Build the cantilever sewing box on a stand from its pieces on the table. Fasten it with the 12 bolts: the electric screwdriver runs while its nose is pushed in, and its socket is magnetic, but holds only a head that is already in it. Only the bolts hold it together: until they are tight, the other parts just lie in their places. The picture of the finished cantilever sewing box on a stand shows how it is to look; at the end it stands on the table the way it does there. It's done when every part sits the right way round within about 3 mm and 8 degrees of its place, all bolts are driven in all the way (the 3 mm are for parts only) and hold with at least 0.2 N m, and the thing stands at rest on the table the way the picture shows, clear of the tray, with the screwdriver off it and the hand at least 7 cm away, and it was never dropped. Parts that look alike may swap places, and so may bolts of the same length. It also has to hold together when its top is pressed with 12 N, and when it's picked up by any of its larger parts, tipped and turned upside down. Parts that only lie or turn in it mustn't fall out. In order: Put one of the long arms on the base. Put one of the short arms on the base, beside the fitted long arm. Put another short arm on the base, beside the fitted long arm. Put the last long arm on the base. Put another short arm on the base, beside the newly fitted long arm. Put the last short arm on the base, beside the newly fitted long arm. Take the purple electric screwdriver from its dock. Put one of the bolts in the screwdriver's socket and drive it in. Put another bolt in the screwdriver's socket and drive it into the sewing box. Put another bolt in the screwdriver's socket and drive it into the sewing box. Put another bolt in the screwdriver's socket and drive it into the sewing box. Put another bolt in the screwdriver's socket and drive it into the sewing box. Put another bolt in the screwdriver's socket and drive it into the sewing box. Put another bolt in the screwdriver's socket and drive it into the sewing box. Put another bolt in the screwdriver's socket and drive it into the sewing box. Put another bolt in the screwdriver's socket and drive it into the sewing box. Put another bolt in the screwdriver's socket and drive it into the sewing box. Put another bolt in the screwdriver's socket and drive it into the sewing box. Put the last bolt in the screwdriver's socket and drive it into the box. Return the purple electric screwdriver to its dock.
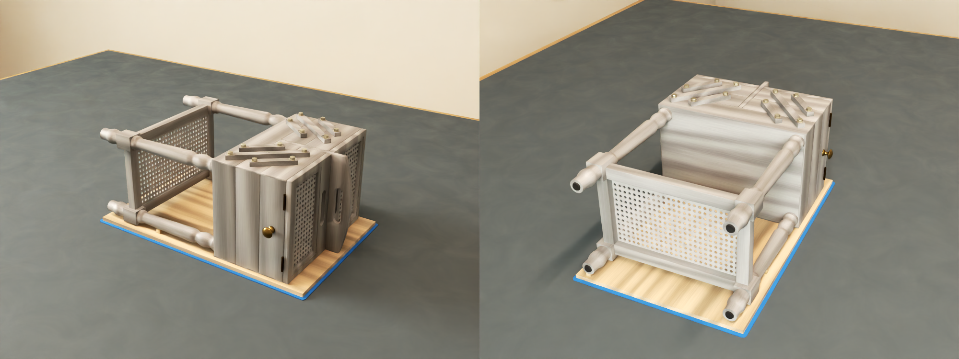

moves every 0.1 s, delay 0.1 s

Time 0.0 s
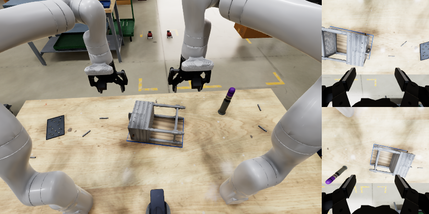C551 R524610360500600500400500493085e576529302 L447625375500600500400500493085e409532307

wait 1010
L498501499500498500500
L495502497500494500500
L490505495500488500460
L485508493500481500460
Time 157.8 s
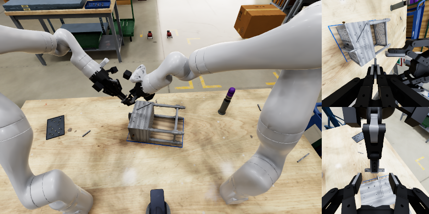C551 R461635376435571526536500593062e563532315 L455639378566570474565429475004e391544331

R493507504
R494505502
R495504500
R497502501
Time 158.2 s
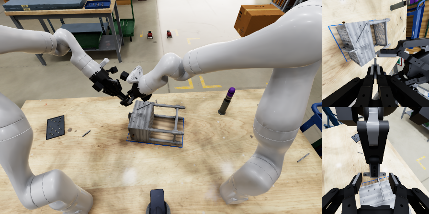C551 R458638378435572525536501593062e559533318 L455639378566570474565429475004e391544331

R499502501
hold
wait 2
R499500500
hold
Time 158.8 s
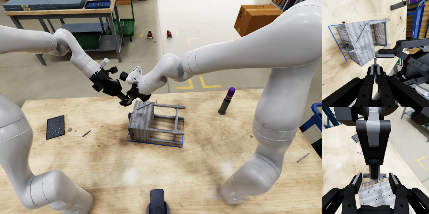C551 R458638378435572525536501593062e559534318 L455639378566570474565429475004e391544331

hold
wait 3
R501500500500500500481
hold
R500500500
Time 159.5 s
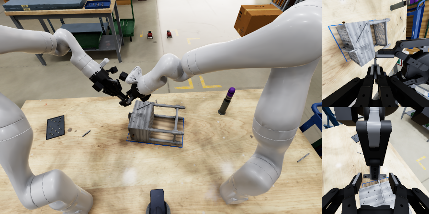C551 R458638378435572525536500593062e558534318 L455639378566570474565429475004e391544331

hold
hold
L500500499500500500500
hold
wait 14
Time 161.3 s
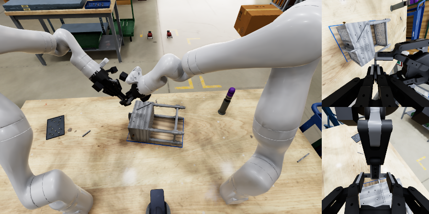C551 R458638378435572525536501593052e559534318 L454639378566570474566429475004e391544331

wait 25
L501500500500500500514
L501500500500500500510
hold
hold
L499500500
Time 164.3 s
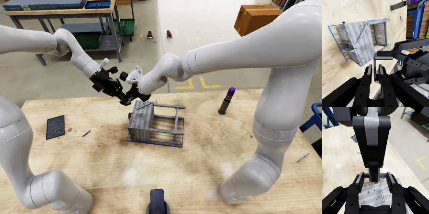C551 R458638378435572525537501593052e559534318 L455639378566570474566429475016e392544331

L498499501
L496497502
L492493504
L487490504500500500508
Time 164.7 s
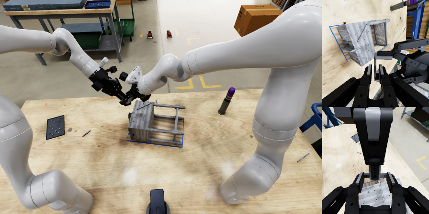C551 R458638378435572525537500593052e558534318 L453638379566570474566429475016e391544331

R502500500499501499500 L483490504498497502500
R504499500 L482493502494493505500
R506501501497503497500 L482501500491488508500
R510505501493505494500e485500487 L483508497489484511500
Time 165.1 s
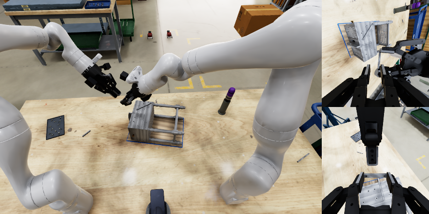C551 R459638378436573525538501593052e558534318 L446635380565572475571431484024e391543329

R512508503491507492500 L485513495488482512500
R514511505490509490500e475504489 L488514495488482512500
R515515506489509488500e469507491 L488516495489482511500
R515516506489510487500e465510494 L488515496490481511500
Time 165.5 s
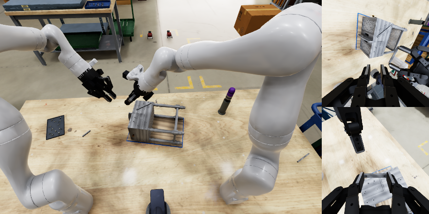C551 R464642379448583521548509587052e551534313 L440640378558578478581444515024e394541327

R516518508488512486500 L488517494489480512500
R517521509488514484500e460517505 L488518494489478513500e523494495
R519524511488515483500 L486520494489476514500e528494496
R517524511489516483500 L485520494489475514500e529496497
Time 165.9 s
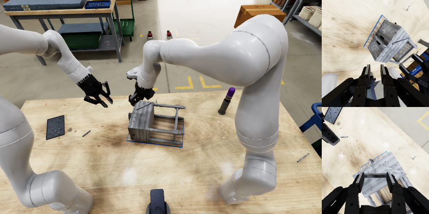C551 R471650383469594513565511575052e537539313 L435648375550584481579463548024e400539324

R516524511489516482500 L483522494489474514500e530497499
R513524508491513484500 L483522494490472514500e533498499
R512524506493511487500 L482522493491471514500e535500500
R509521505496508492500 L483520492492471513500e536501500
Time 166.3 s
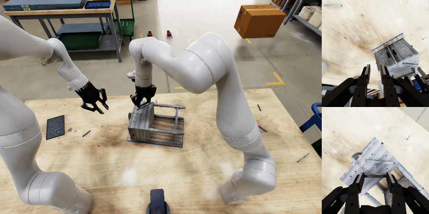C551 R478659387494600503581503558052e520550319 L428657373540591486557488581024e412538324

R505516503498504496500 L483520492493471513500e536503501
R501511501499501498500 L484521492493471513500e534505502
R500507500 L484522493494471512500
L483522494495470511500
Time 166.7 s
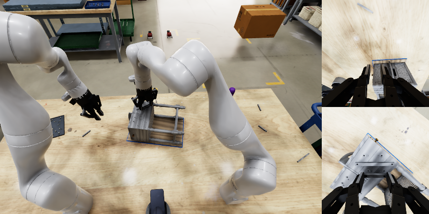C551 R480666388500600500585500553052e514556323 L421666370528595490518505598024e427539325

L482522494496469512500
R500500500 L482522493497468512500e521506503
L482523492498466512500
L481524493499465511500
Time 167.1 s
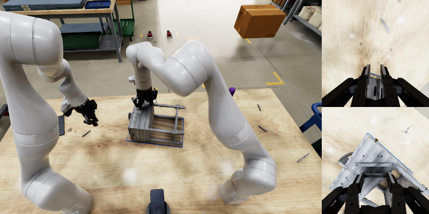C551 R480666388500600500585500553052e514556323 L414675367516599495470509595024e434541326

L482525492500467510500
L484525493501471509500e515511511
L488523493501478507500
L493520495501486505500
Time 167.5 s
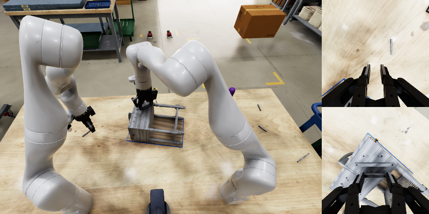C551 R480666388500600500585500553052e514556323 L407686365503600499430503571024e442546331

L496516497501493503500
L499511499
L499506500500500500500
hold
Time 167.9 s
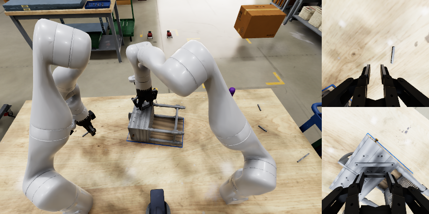C551 R480666388500600500585500553052e514556323 L406692364500600500424500564024e444549335

hold
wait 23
R500501500
R500502501
R501503501
